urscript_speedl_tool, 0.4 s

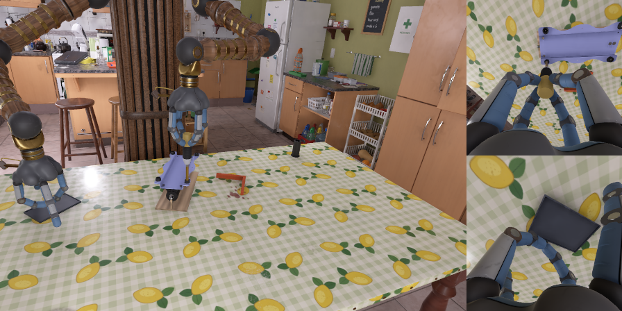R -587 591 804, 2 100 0, 74 -1 67, 0, tips 0 -8 162, 135 0 166, 0 7 163, -136 0 166. L -129 368 905, -1 100 -4, -64 3 77, 24, tips 0 27 177, 22 -1 178, 0 -16 177, -20 -1 178. Base. Camera 1394, 3 42 91, 100 -6 0

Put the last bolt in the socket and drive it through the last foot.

speedl(in_tool([-0.007, 0.059, -0.055, -0.28, -0.07, 0.52]), a=5) # right
rq_move(255) # right
set_thumb([0.000, 0.000, 0.000]) # right
set_index([0.000, 0.000, 0.000]) # right
set_middle([0.000, 0.000, 0.000]) # right
set_ring([0.000, 0.000, 0.000]) # right
speedl(in_tool([-0.002, 0.000, 0.001, 0.00, 0.00, 0.00]), a=5) # left
rq_move(244) # left
set_thumb([0.000, 0.000, 0.000]) # left
set_index([0.000, 0.000, 0.000]) # left
set_middle([0.000, 0.000, 0.000]) # left
set_ring([0.000, 0.000, 0.000]) # left
set_base([0.000, 0.000, 0.000])
